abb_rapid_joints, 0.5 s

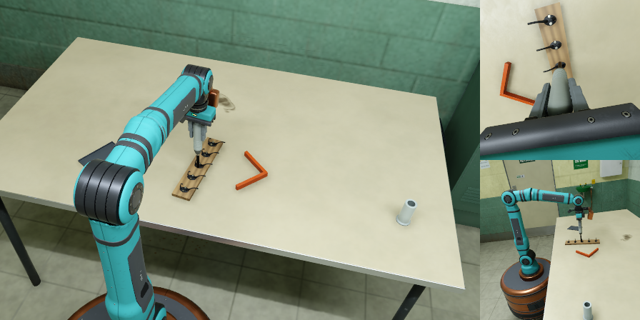R joints -22 -5 108 0 77 4, 566 199 167, 0 0 -100, -29 96 0, 30. Base. Camera -300 -555 1199, 59 39 -71, 60 -80 5
MoveAbsJ [-21.5,-4.5,108.0,-0.2,76.7,4.4], vmax, fine, tool0;
g_MoveTo 29.8;
Set_base [0.0,0.0,0.0];

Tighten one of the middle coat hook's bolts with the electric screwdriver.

MoveAbsJ [-21.5,-4.7,108.3,-0.2,76.3,4.5], vmax, fine, tool0;
g_MoveTo 1.2;
